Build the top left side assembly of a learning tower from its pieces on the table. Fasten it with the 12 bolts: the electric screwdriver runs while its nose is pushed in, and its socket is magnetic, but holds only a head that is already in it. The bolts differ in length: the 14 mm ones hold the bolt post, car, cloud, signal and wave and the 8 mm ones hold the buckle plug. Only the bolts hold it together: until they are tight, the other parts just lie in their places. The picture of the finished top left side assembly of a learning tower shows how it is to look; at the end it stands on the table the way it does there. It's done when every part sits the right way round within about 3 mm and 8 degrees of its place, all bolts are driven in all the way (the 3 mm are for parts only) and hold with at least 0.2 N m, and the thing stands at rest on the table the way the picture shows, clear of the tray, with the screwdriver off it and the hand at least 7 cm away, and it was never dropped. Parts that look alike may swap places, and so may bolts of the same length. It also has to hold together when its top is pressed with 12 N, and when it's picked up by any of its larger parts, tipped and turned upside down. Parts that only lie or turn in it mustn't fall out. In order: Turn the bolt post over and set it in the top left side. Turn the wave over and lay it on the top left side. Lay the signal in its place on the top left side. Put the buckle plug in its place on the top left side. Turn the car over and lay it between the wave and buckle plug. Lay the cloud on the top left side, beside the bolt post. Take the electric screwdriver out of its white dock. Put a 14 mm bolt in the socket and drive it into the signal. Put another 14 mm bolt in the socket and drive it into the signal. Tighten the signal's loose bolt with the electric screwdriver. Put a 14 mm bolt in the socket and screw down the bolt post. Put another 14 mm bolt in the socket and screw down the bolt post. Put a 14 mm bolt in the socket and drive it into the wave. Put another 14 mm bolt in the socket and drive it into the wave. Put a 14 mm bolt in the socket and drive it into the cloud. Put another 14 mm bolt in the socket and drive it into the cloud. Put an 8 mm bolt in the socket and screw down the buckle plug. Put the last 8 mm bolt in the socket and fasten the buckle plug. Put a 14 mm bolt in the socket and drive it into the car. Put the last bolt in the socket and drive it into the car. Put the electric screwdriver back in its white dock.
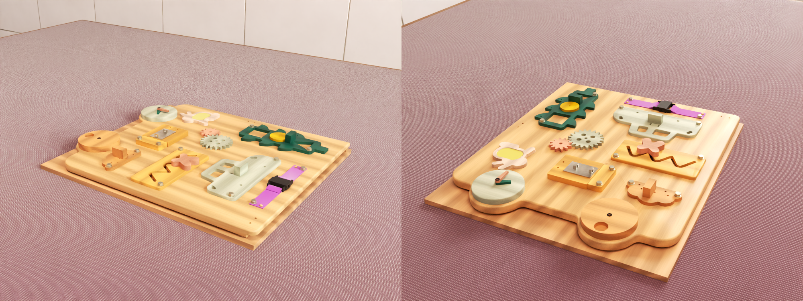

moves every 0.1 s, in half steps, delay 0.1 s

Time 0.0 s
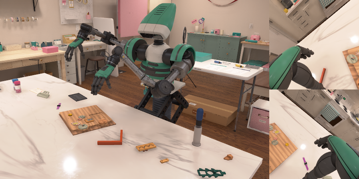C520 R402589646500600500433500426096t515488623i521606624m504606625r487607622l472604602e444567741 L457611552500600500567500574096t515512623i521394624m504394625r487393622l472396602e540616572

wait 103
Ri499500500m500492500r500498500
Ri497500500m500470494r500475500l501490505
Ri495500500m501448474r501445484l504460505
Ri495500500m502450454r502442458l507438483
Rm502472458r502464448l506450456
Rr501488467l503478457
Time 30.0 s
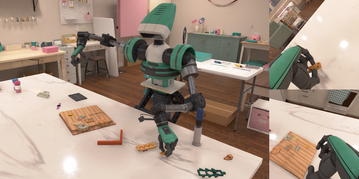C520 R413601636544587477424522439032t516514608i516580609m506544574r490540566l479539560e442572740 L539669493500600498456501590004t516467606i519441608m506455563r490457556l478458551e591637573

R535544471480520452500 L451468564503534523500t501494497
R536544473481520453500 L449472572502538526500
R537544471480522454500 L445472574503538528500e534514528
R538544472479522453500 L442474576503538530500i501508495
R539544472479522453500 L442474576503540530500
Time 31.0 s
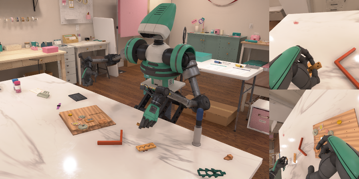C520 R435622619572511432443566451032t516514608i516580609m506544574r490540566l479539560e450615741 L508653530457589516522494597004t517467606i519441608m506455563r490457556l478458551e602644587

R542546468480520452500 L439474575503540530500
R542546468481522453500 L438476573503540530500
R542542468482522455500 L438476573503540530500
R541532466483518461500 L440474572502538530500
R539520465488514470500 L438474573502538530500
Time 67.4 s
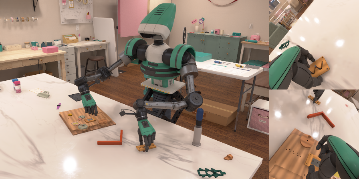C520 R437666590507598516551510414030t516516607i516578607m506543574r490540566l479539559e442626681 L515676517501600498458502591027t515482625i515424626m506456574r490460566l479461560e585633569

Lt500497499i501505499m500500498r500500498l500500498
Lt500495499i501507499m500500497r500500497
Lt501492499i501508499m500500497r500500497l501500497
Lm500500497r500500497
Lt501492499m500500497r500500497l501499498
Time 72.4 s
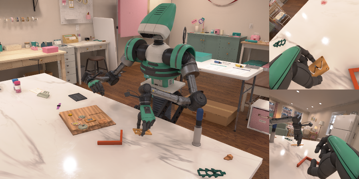C520 R456633595560565453513435425007t517532603i518564603m506543570r490540562l479539556e455641705 L510657527475596511466481592027t516482625i515425626m506455565r490457557l478459552e590632569

R538464501469510469500t499490503r500500502 L477476554520510544500t501493499i500508499
R538482490479506479500r500500502l499500503 L477478552521510543500
R537500480488502488500r500500502l500500501 L477478552521510543500e532522533
R530508479l500500501 L475480553520510544500
R519510484 L475482553519510542500i501507499
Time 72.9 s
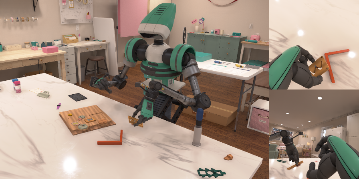C520 R466626592567541439494420440019t517523606i517571608m506543574r490540565l479539559e469649706 L502650542441575530488455589027t516482625i515426626m506455565r490457557l478459552e599638577

R509506491 L473482554521510543500
L473480554521510543500t500492499
R502500499 L473480554520508544500
L473482554520508544500
L471482554520510544500
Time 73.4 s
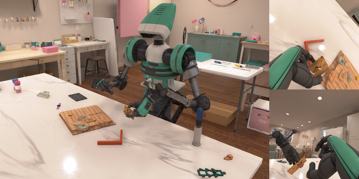C520 R468627590567541439494420440020t517523606i517571608m506543574r490540565l478539560e471650705 L492643559420535548520440578027t516482625i515425626m506455565r490457557l478459552e604647594

L470482553520510544500
L470482553521510543500
L470482553521510543500
L469482555520510544500t500492499
L469482555520508544500
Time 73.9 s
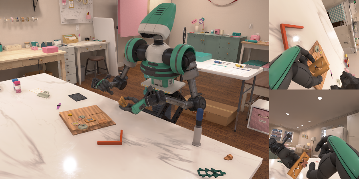C520 R468627590567541439494420440020t517523606i517571608m506543574r490540565l478539560e471650705 L485637572418496558549441565027t516482625i515425626m506455565r490457557l478459552e602652607

L470482553519508542500
L471484550517508539500e478510542
L478486540515506530500e485504523
L485492528511504522500e492502511
L492496515505504511500t500493499
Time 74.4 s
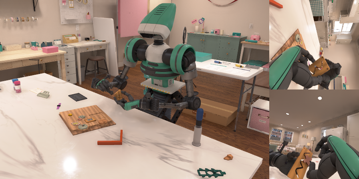C520 R468627590567541439494420440020t517523606i517571608m506543574r490540565l478539560e471650705 L478631585430461560571453553027t516482625i515425626m506455565r490457557l478459552e597655618

L498498505502502504500
hold
hold
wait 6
Lt499492499
hold
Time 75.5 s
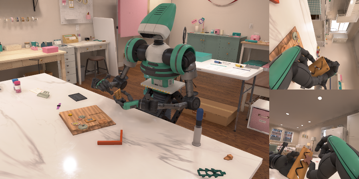C520 R468627590567541439494420440020t517523606i517571608m506543574r490540565l478539560e471650705 L477631586432458560573455551027t515482625i515425626m506455565r490457557l478459552e596655619

hold
Lt501493499
Li501508499
hold
hold
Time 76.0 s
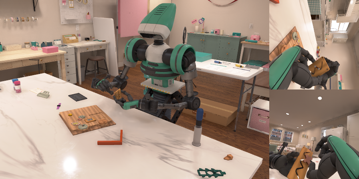C520 R468627590567541439494420440020t517523606i517571608m506543574r490540565l478539560e471650705 L477631586432458560573455551027t515482625i515426626m506455565r490457557l478459552e596655619

hold
Lt501492499
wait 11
Li501507499
hold
hold
hold
hold
hold
R502500499
R504502496502500499500
R511506490504500498500
R517510485506498499500 Lt501492499
R518512482506498499500
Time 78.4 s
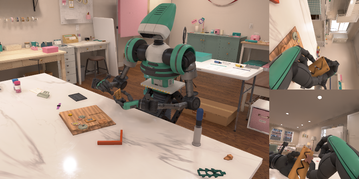C520 R469628589568542439493421439020t517523606i517571608m506543574r490540565l478539560e471650704 L477631586432458560573455551027t515482625i515425626m506455565r490457557l478459552e596655619

R517510485506498499500
R514508488
R513506489
R509504491
R506504495
